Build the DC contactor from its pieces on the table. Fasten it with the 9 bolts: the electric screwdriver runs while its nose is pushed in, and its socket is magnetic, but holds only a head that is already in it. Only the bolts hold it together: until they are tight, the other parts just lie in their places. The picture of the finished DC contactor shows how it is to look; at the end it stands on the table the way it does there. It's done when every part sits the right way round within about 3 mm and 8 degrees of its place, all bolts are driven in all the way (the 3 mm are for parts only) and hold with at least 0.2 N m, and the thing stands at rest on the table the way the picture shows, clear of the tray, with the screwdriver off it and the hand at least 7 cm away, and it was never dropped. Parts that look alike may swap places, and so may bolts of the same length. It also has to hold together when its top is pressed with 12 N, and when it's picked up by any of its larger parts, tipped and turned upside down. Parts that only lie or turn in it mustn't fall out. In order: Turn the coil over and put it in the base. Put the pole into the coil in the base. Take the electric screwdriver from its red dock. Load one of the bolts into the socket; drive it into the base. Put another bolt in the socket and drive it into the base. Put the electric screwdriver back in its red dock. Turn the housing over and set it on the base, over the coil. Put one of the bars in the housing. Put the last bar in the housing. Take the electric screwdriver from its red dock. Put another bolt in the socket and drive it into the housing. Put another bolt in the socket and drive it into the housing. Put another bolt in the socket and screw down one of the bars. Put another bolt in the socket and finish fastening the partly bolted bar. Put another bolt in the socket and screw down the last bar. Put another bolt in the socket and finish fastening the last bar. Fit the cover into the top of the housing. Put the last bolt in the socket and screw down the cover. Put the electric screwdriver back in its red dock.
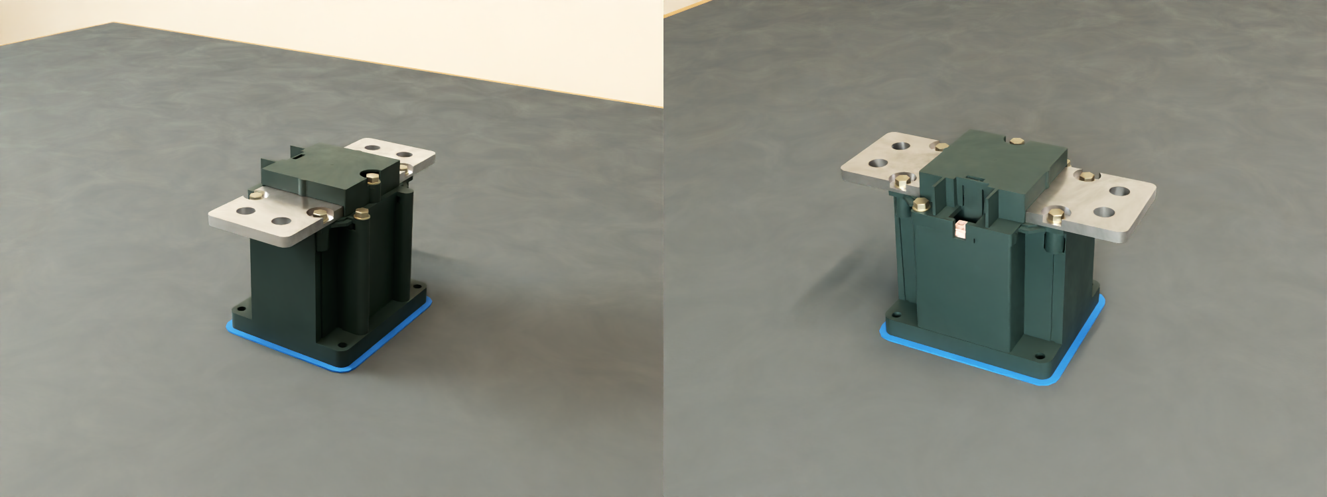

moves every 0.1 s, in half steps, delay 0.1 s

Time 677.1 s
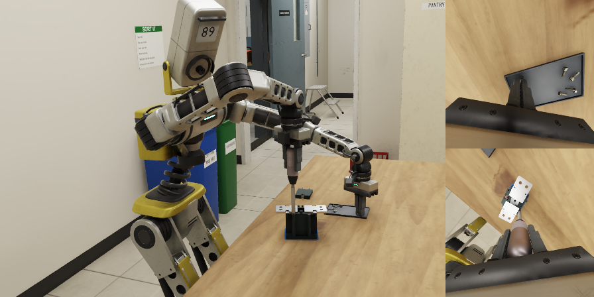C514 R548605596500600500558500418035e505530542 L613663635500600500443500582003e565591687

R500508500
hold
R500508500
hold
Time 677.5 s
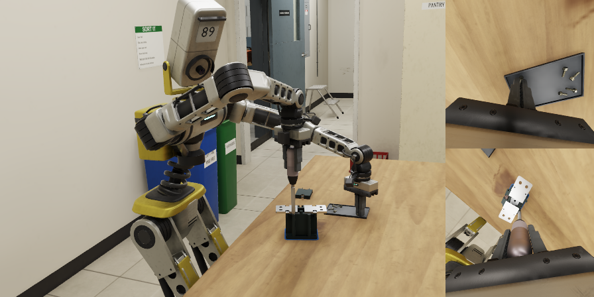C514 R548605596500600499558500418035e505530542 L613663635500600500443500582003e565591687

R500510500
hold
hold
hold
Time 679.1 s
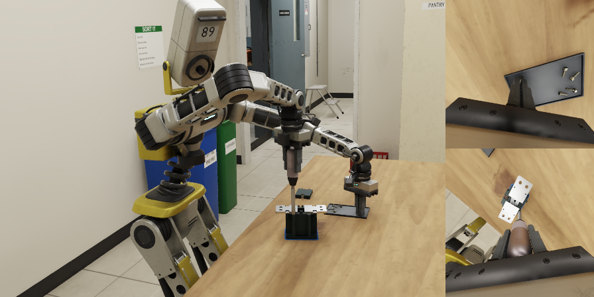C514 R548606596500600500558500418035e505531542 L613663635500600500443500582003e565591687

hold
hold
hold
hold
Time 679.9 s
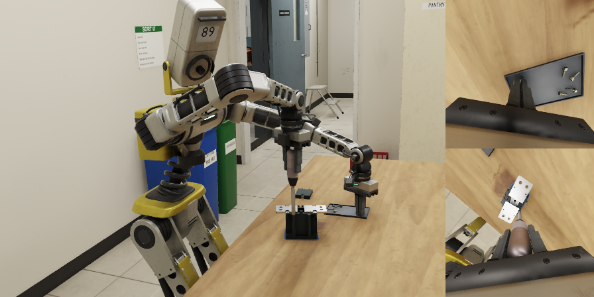C514 R548607596500600500558500419035e505531542 L613663635500600500443500582003e565591687

hold
hold
hold
hold
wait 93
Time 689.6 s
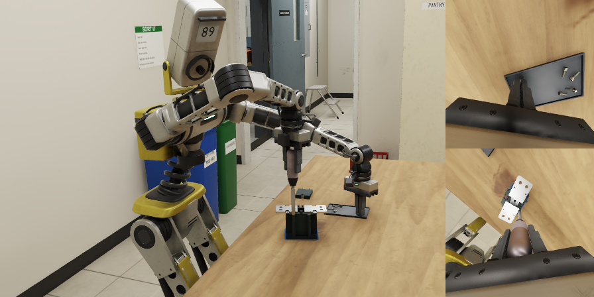C514 R548607596500600500558500418035e505531542 L613663635500600500443500582003e565591687

hold
hold
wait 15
R500502500 L501494501
R500488500e494490503 L500484500
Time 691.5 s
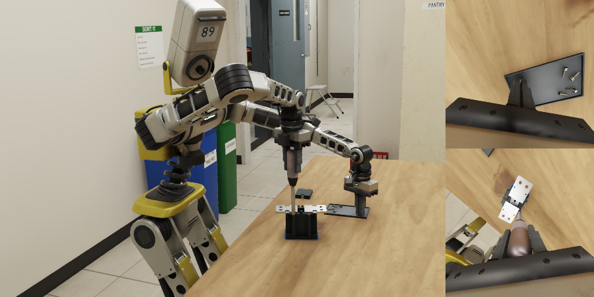C514 R548607596500600500558500418035e505531542 L613662635500600500443500582003e565591687

R499476501 L492470500498500504500
R497464506 L475458499495502510500
R492460518 L449452498490504522500
R486472535 L421458496483504537500
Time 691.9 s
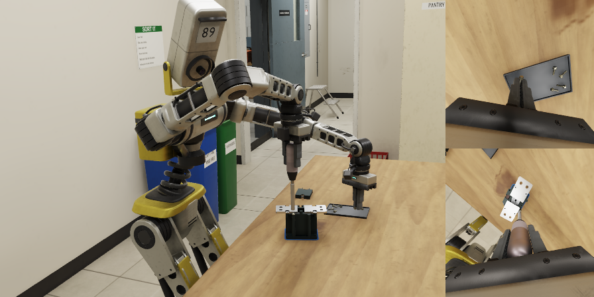C514 R548601597500600500558500418035e504529543 L609655635495600497443499583003e566588689

R481480547 L402466497478506547500
R478484553 L394472497474508551500
R476486557 L393476495472506553500
R475486561 L393478495472506553500e483516532
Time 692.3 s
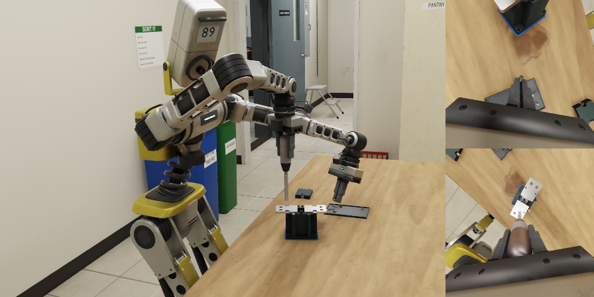C514 R543597607500600500558500418035e505525548 L588648634463591482448496585003e563589697

R476488563 L394480497472506553500
R476490560 L394482497472506553500
R476492557 L394482494471506551500
R478494553 L397482497471504551500
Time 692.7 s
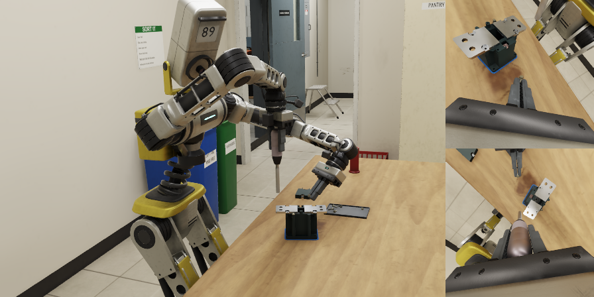C514 R538595620500600500558500418035e506523557 L566644633432566468454495589003e559593704

R481498547 L398484495469504550500
R484502536 L400486497471502548500
R489504526 L410490496475502541500
R492504518 L425494498482502530500
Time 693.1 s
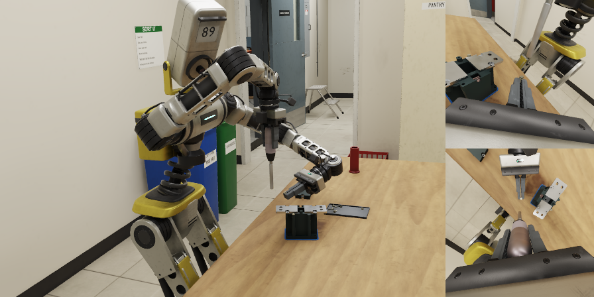C514 R534595629500600500558500418035e508522564 L544640632414530459457499590003e552601709

R497506511 L445498496489500518500
R498508504 L465502497495500510500
R499506501 L482504498
L490502498
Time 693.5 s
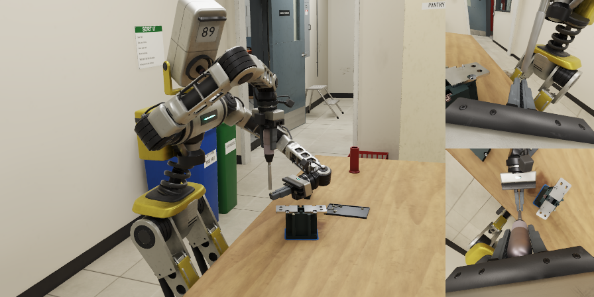C514 R534597631500600500558500418035e508522567 L534640631411516458458500591003e548605712

L497500500
R500498500
hold
hold
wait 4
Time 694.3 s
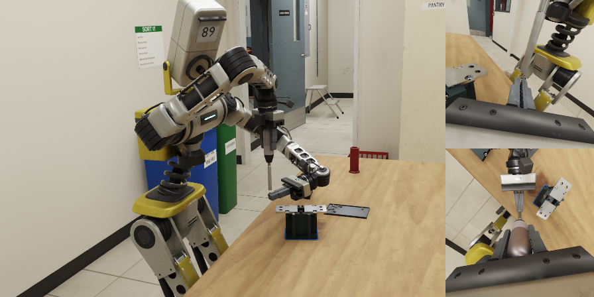C514 R534597631500600500558500418035e508522567 L533640631411516458458500591003e547606712

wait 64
R500502500
R500508500
R499510499
R499510499
R500508500
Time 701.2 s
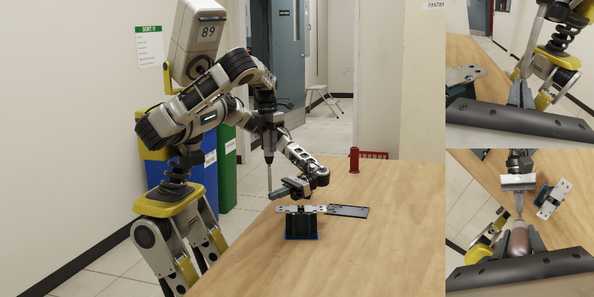C514 R534599631500600500558500418035e509523567 L533640631411516458458500591003e547606712

R500508500
R500508500
R500510500
R500510500e500500506
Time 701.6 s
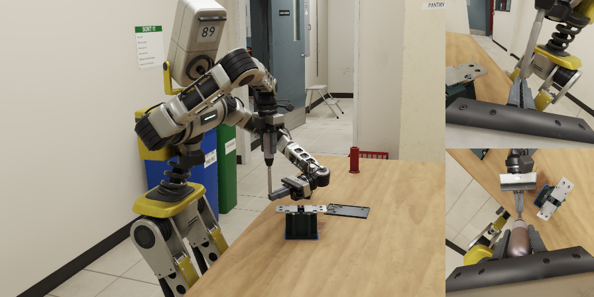C514 R534600631500600500558500418035e509523567 L533641631411517458458500591003e547606712

R500510500
R499510501
hold
hold
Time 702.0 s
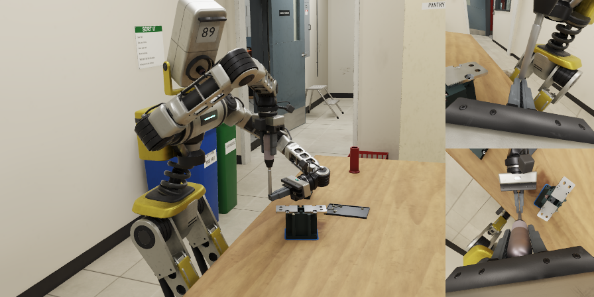C514 R534601631499600500558500418035e509523568 L533641631411517458458500591003e547606712

R500506500
hold
hold
R499500501
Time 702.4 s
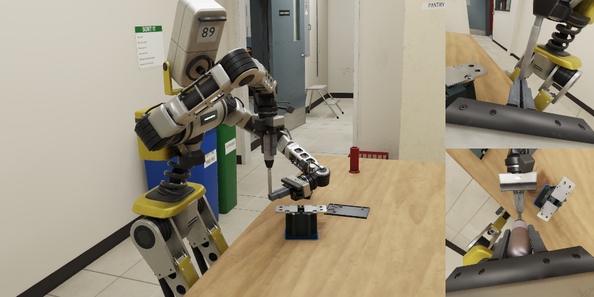C514 R534602631499600500558500418035e509524568 L533641631411517458458500591003e547606712

R499494501
hold
R500498500 L500498500
hold
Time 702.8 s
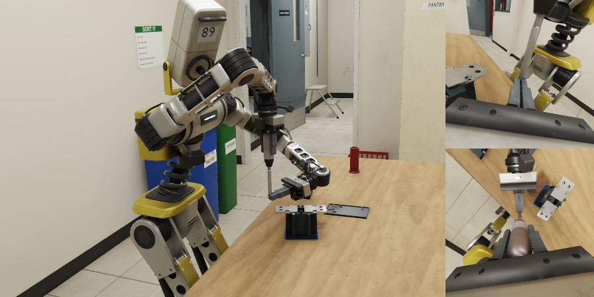C514 R533601631499600499558500418035e509523568 L533640631411516458458500591003e548606712

hold
R499500501
hold
hold
hold
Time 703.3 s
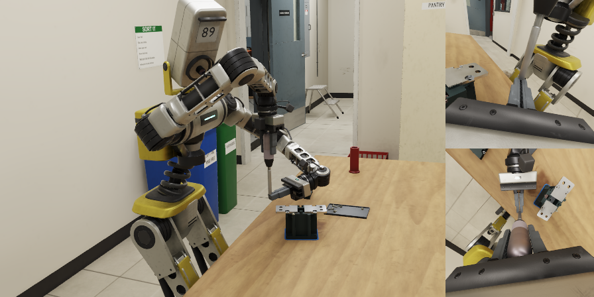C514 R533601631500600499558500418035e509523568 L533640631411516458458500591003e548606712

hold
hold
hold
hold
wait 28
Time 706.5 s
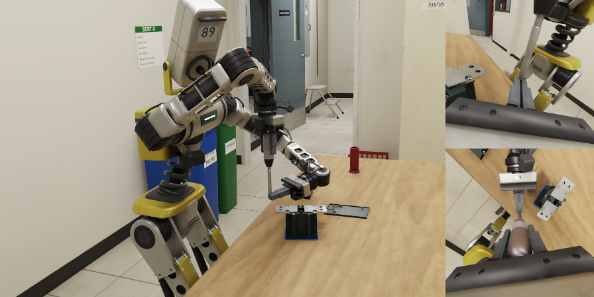C514 R533601631500600499558500418035e509523568 L533640631411516458458500591003e547606712

hold
hold
hold
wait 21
L500500500500500500515
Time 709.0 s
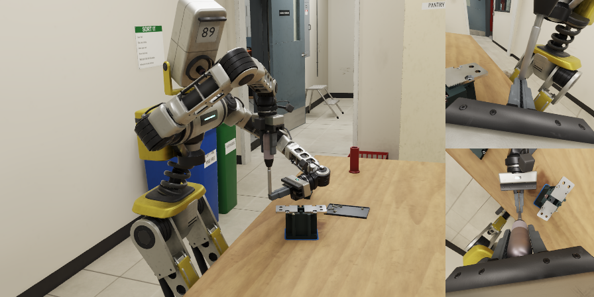C514 R533601631500600499558500418035e509523568 L533640631411516458458500591003e547606712

L500500500500500500510
hold
hold
R500496500 L501500501
R500486500 L513498505
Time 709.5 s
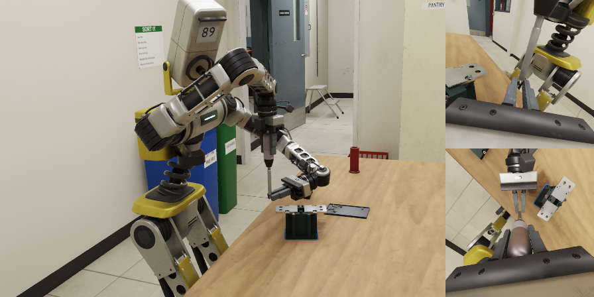C514 R533601631500600500558500418035e509523568 L533640631411516458458500591013e548606712

R504474499 L525496510
R519472488 L545496516504500496500
R537478475 L561498520512498492500
R563486459 L576502520528494483500e527466494
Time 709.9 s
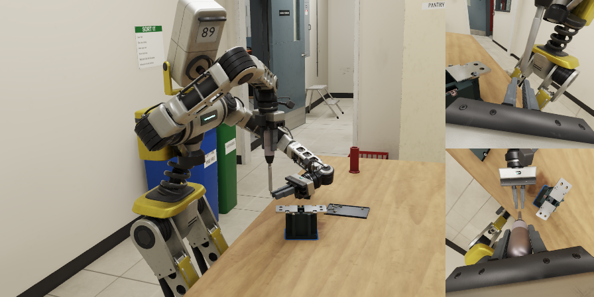C514 R535597631500600500558500418035e508522567 L539640633411518458458499591013e549605711

R582492447 L581508518542492475496
R589496443 L586512517549488471500
R586500443 L586514517548484470500
R571506454 L587514518547482468500
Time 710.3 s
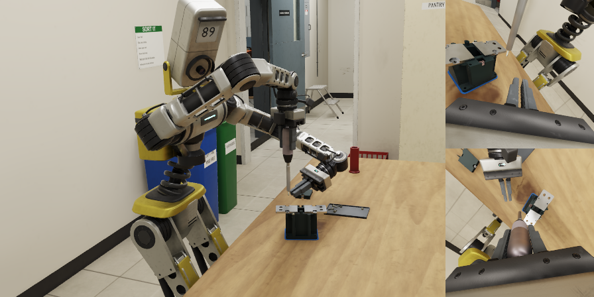C514 R551595620499600500558500418035e511527562 L556641637418542461451483585007e554597710

R552512468 L587514515545480467500
R529516484 L586514514543478467500
R510520493 L587514515543476467500
R501518499 L588514517540472466500
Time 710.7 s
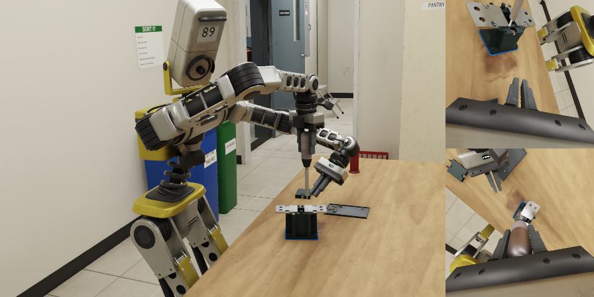C514 R562598613499600500558500418035e514533561 L574644641437571470434470568007e559591707

R499512501 L587514515537472463500
R499506501 L588516517534470461500
L591516517532468460500
L590520515529468460500
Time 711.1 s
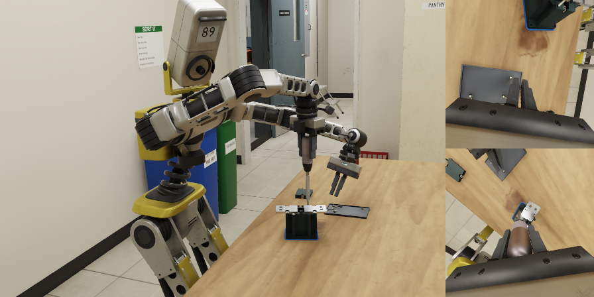C514 R563601613500600500558500418035e514534561 L594647644463591482414474544007e562586703

L587522515526468460500
L579526515521472464500
L567530512515478472500
L544532506508488485500
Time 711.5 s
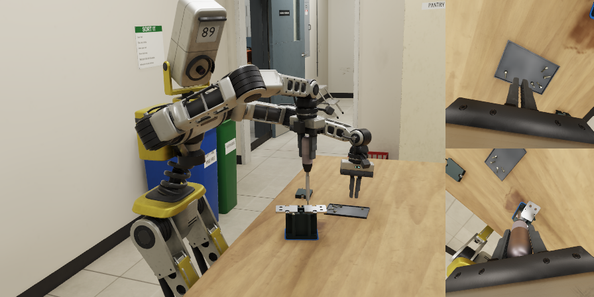C514 R563601613500600500558500418035e514534561 L612652648493600496402493519007e564585699

L520530501505496493500
L506526500
L500520500
hold
